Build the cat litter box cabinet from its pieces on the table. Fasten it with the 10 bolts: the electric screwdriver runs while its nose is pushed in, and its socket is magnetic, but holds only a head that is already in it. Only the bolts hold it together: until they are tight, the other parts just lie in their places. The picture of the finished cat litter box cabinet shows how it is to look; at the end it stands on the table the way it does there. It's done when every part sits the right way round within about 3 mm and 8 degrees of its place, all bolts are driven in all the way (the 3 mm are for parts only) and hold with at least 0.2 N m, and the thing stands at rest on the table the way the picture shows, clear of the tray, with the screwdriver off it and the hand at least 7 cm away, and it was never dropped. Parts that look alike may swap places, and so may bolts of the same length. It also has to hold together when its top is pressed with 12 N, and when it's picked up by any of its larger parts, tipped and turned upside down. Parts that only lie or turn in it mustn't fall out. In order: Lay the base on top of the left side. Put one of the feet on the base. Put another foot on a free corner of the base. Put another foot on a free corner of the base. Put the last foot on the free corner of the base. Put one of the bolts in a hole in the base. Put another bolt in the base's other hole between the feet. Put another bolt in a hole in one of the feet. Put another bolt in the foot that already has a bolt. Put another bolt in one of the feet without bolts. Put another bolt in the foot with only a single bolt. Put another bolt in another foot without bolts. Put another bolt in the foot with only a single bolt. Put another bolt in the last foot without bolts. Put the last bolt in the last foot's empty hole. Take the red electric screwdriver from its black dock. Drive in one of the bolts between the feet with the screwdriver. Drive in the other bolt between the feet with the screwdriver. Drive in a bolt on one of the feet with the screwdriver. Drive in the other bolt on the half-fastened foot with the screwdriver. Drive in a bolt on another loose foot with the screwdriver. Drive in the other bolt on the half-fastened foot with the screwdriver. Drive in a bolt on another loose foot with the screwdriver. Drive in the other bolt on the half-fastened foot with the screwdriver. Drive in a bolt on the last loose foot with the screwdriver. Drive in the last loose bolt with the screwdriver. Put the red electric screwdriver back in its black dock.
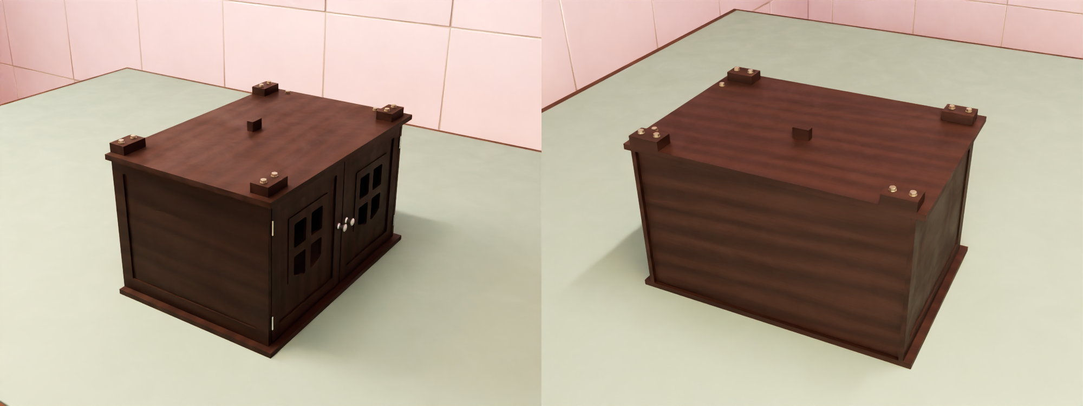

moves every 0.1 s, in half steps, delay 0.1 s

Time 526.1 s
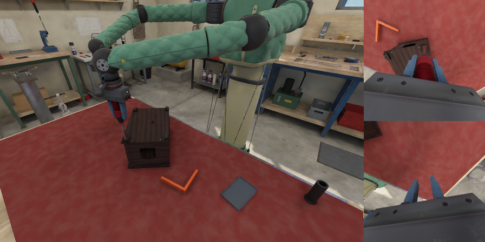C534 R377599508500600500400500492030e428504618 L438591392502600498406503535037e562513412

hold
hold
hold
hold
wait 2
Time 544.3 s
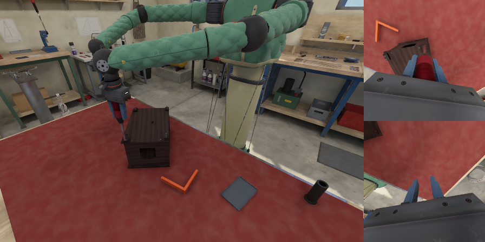C534 R377599508500600500400500492030e428504618 L437592392502600498406503535037e562514412

hold
hold
hold
L500502508
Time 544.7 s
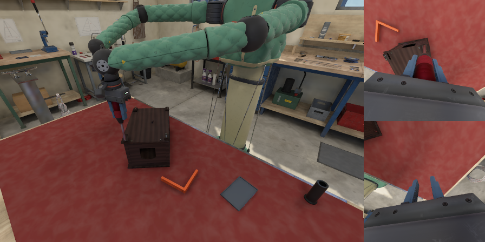C534 R377599508500600500400500492030e428505618 L437592392502600498406503535037e562514412

hold
hold
L500504508
hold
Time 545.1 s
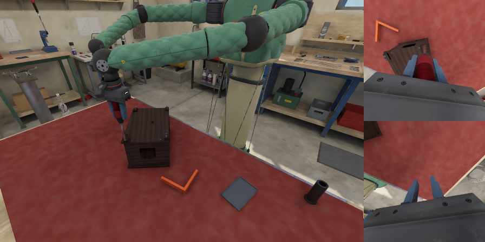C534 R377599508500600500400500492030e428505618 L437592392502600498406503535037e562514412

hold
hold
hold
hold
hold
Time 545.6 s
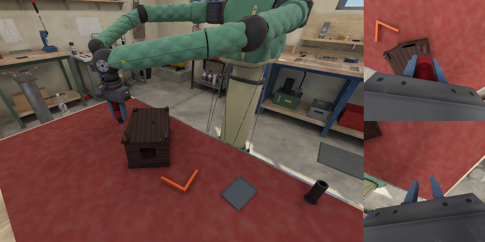C534 R377599508500600500400500492030e428504618 L437592392502600498406503535037e562514412

hold
hold
hold
hold
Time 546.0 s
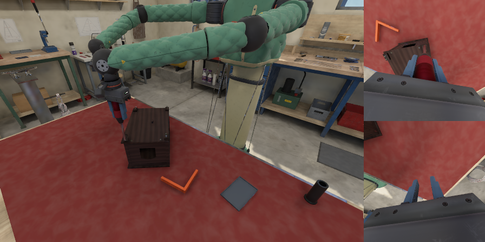C534 R377599508500600500400500492030e428504618 L437592392502600498406503535037e562514412

hold
hold
hold
hold
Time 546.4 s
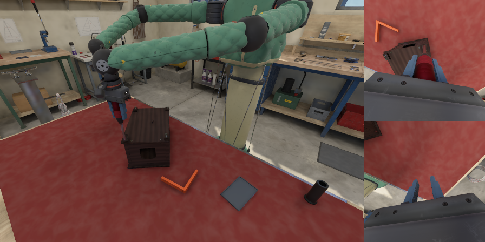C534 R377599508500600500400500492030e428504618 L437592392502600498406503535037e562514412

hold
hold
hold
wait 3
L502502509
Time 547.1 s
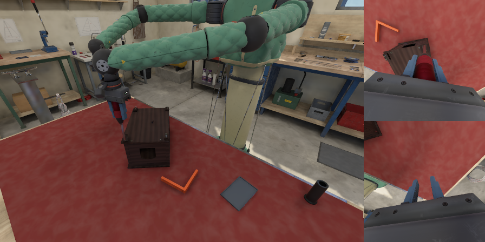C534 R377599508500600500400500492030e428504618 L437592392502600498406503535037e562514412

L502494509
L502486507
L501482506
L503478505
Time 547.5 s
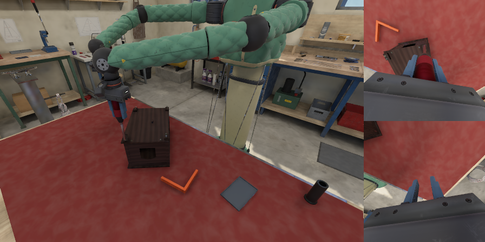C534 R377600508500600500400500492030e428505618 L437591392501600498406502535037e562514412

L505472503
L506470501
L506472501
L504474499
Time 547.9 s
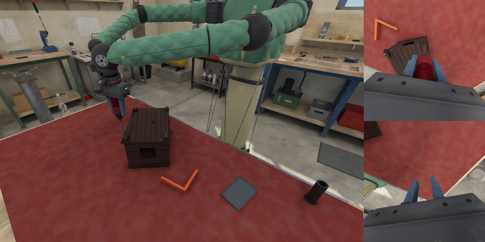C534 R376599508500600500400500492030e428504618 L437587393500600500406500535037e564512410

L502480492
L501488486
hold
L505494497
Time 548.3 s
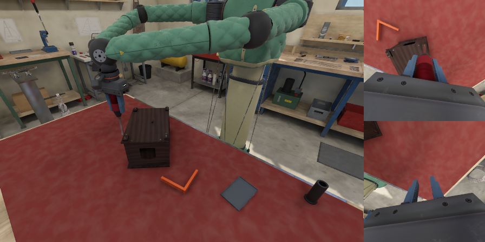C534 R377599508500600500400500492030e428504618 L437584391500600500406500535037e563511411

hold
hold
hold
hold
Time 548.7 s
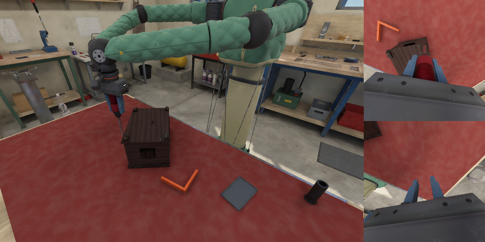C534 R377599508500600500400500492030e428504618 L437584390500600500406500535037e563511410

hold
hold
hold
hold
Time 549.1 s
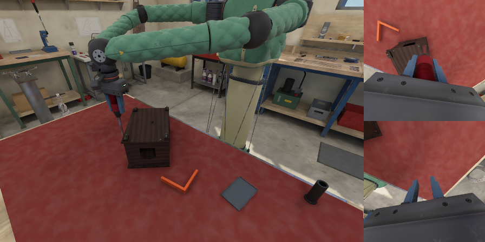C534 R377599508500600500400500492030e428504618 L437584390500600500406500535037e563511410

hold
hold
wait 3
L504496499502500500500
L506496499
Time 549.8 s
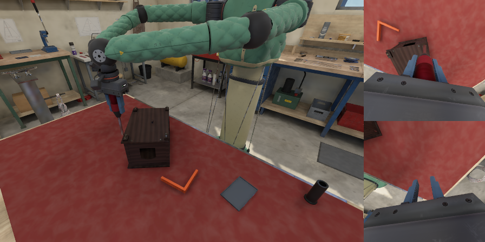C534 R377599508500600500400500492030e428504618 L437584390500600500406500535037e563511410

L506494499502500499500
hold
hold
hold
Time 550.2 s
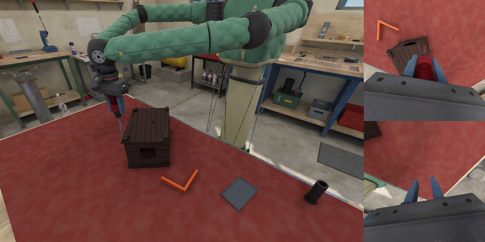C534 R377599508500600500400500492030e428504618 L437584390501600501406501535037e563511411

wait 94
L503498503
L503508503
L503514503
L503510503500500502500
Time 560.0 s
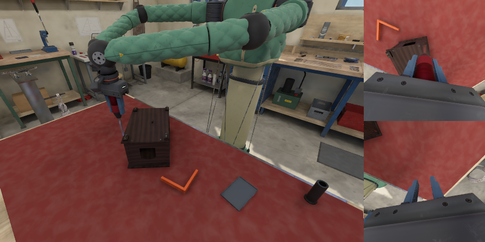C534 R377599508500600500400500492030e428504618 L437585390501600501406501535037e562512411

hold
L504494501
hold
hold
hold
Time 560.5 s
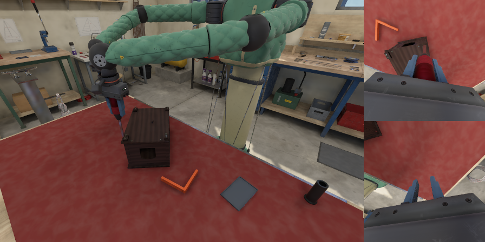C534 R377599508500600500400500492030e428504618 L437587391500600501406500535037e563513411

hold
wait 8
L505498505
L505502514
L505506514
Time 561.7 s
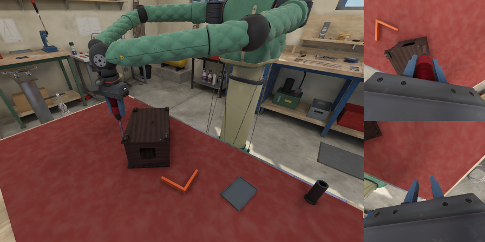C534 R377599508500600500400500492030e428504618 L437587391500600501406500535037e563513411

L504506509
L505504503e465512533
L506502501
L506498501
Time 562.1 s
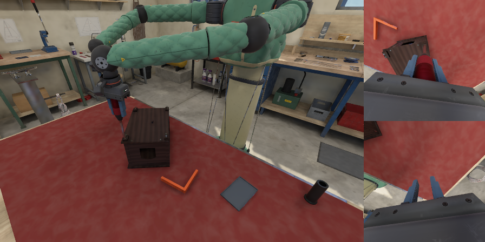C534 R377600508500600500400500492030e428504618 L437589393501600501406500535037e563514411

L505498503
hold
L502496500
hold
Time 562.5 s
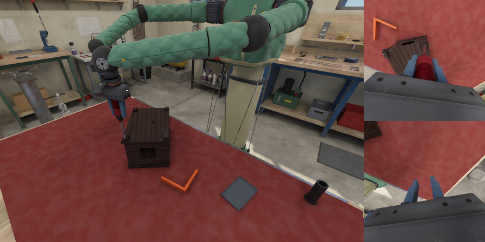C534 R377599508500600500400500492030e428504618 L437590393500600501406500535037e563514411

L502496499
hold
L504496499
L506496499
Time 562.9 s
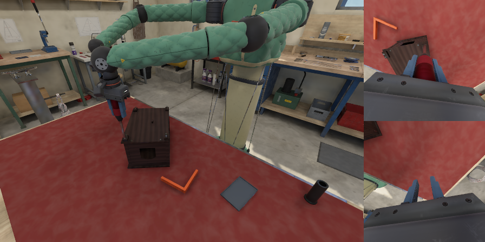C534 R377599508500600500400500492030e428504618 L437590393501600502406500535037e562514412

L508494500
L508494502
L507494504
hold
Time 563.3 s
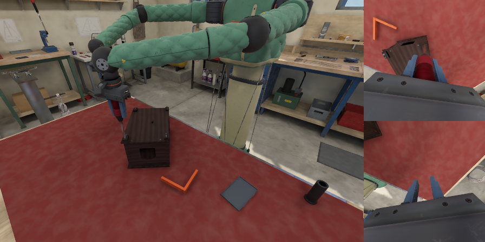C534 R377600508500600500400500492030e428504618 L437590393500600502406500535037e563514411

L503494503
hold
L502498500
hold
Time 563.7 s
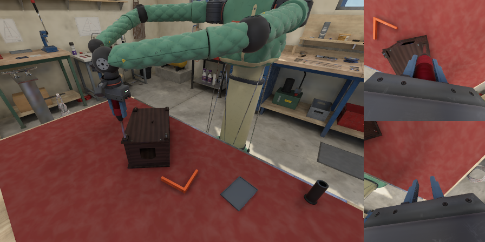C534 R377599508500600500400500492030e428504618 L437590393501600501406500535037e563514411

hold
hold
hold
hold
hold
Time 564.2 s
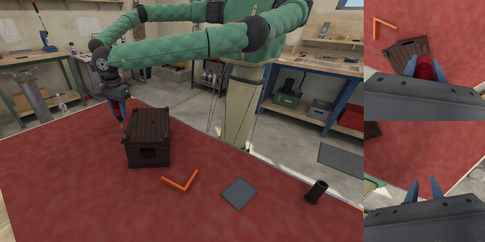C534 R377599508500600500400500492030e428504618 L437590393501600501406500535037e563515411

hold
hold
hold
hold
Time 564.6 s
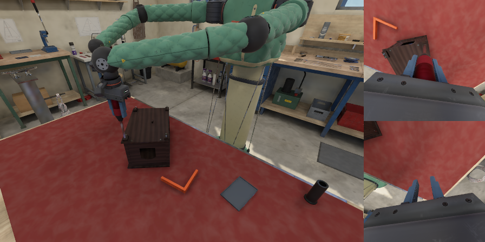C534 R377600508500600500400500492030e428504618 L437590393501600501406500535037e563515411

hold
hold
hold
hold
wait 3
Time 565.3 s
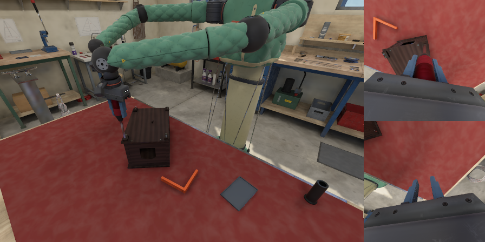C534 R377599508500600500400500492030e428504618 L437590393501600501406500535037e563515411

hold
hold
hold
hold
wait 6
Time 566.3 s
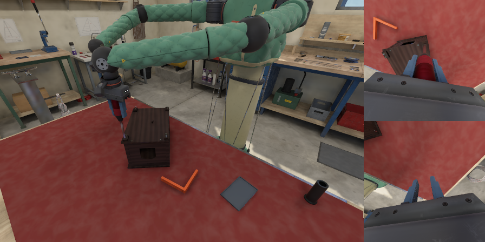C534 R377599508500600500400500492030e428504618 L437590393501600501406500535037e563515411

hold
hold
hold
hold
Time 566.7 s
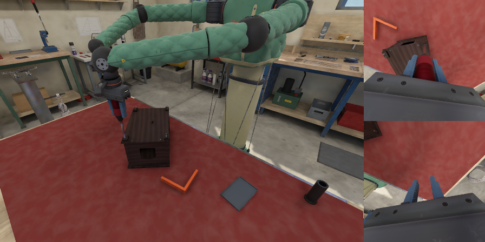C534 R377599508500600500400500492030e428504618 L437590393501600501406500535037e563515411

hold
hold
hold
hold
hold
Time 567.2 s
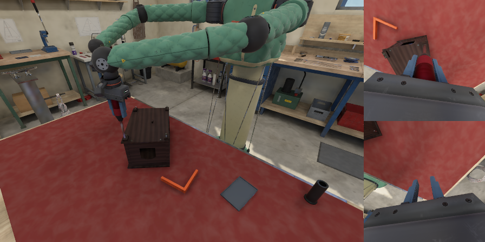C534 R377599508500600500400500492030e428504618 L437590393501600501406500535037e563515411

hold
hold
hold
hold
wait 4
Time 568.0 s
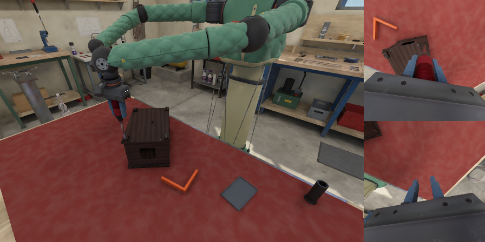C534 R377599508500600500400500492030e428504618 L437590393501600501406500535037e563515411

hold
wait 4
L504500501
L504502501
hold
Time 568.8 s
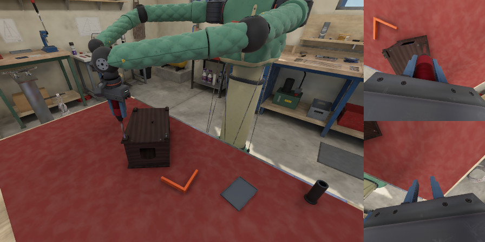C534 R377599508500600500400500492030e428504618 L437590393501600501406500535037e563515411

L504502501
hold
L504502501
L504502501
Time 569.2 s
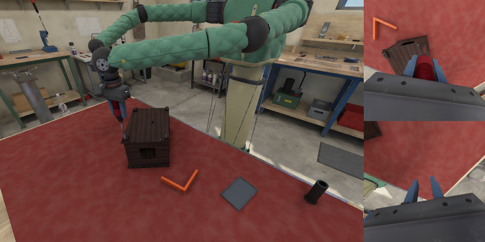C534 R377599508500600500400500492030e428504618 L437590393501600501406500535037e562515412

L504504501
hold
hold
hold
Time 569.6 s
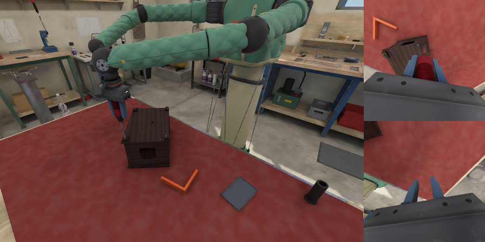C534 R377599508500600500400500492030e428504618 L437591393501600502406500535037e562515412

hold
hold
L504502501
L504504501
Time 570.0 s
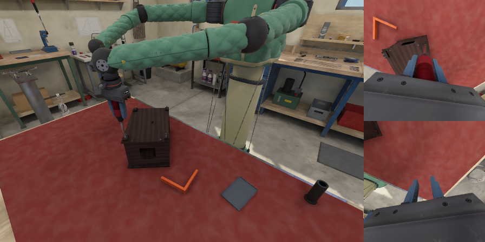C534 R377600508500600500400500492030e428504618 L437591393501600502406500535037e562515412

hold
hold
hold
hold
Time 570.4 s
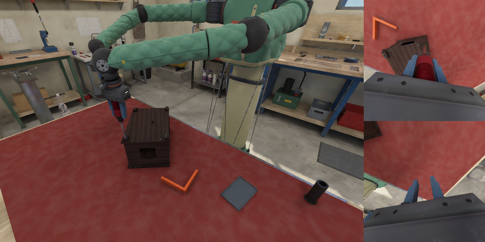C534 R377599508500600500400500492030e428504617 L437591393501600502406500535037e562515412

hold
hold
hold
Le478634550
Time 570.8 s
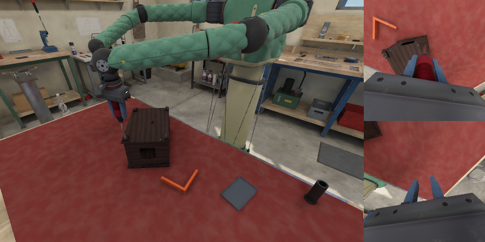C534 R377599508500600500400500492030e428504617 L437591393501600502406500535037e562515412

hold
hold
L510508494
L506502499
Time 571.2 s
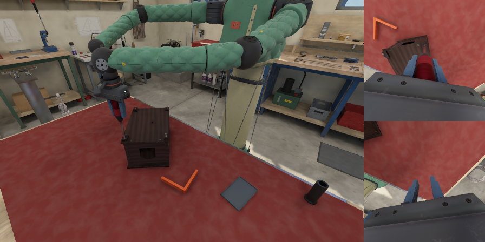C534 R376600508500600500400500492030e428504618 L436591393501600502406500535036e563532415

L506502499
L506504499
hold
hold
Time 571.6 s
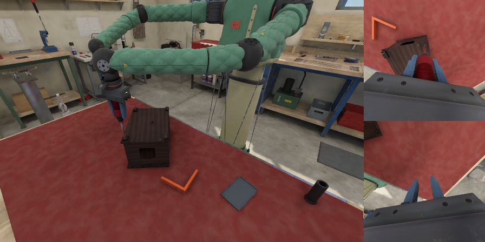C534 R377599508500600500400500492030e428504618 L437591393500600502406499535036e563533415

hold
hold
hold
hold
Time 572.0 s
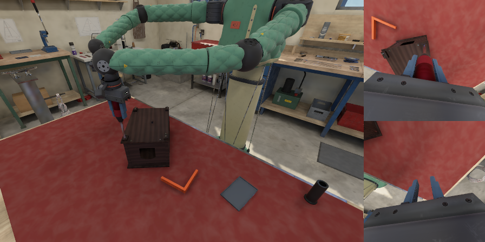C534 R377600508500600500400500492030e428504618 L437591393500600502406499535036e563533415

L506504499
hold
hold
hold
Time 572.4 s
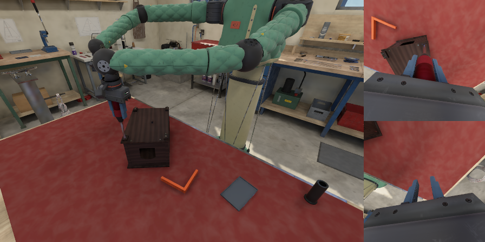C534 R377599508500600500400500492030e428504618 L437591393500600502406499535036e564533415

L504504499
hold
hold
hold
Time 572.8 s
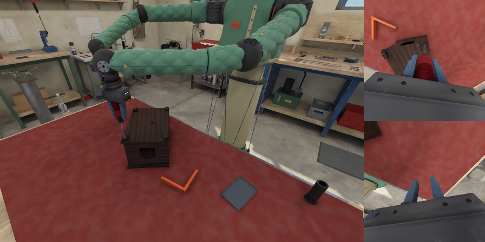C534 R377599508500600500400500492030e428504618 L437592393500600502406499535036e563533415

hold
hold
L506504499
hold
